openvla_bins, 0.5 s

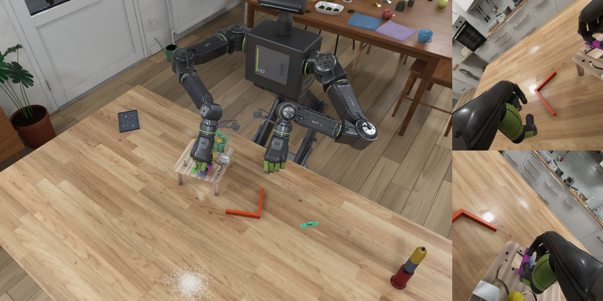R -73 70 1354, 2 71 71, -35 67 -66, 6, tips 18 32 107, 18 60 108, 6 45 63, -10 43 56, -21 42 50. L 164 67 1310, 2 70 71, 36 -67 65, 14, tips 18 -27 107, 17 -67 108, 7 -44 74, -10 -41 66, -21 -39 59. Base. Camera 1890, -2 -70 -71

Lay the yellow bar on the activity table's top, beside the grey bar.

128 137 137 126 127 129 0 127 128 127 128 128 128 128 128 128 128 128 128 128 128 128 128 128 128 128 128 128 37 128 128 128 128 128 128 128 128 128 128 128 128 128 128 128 128 128 128
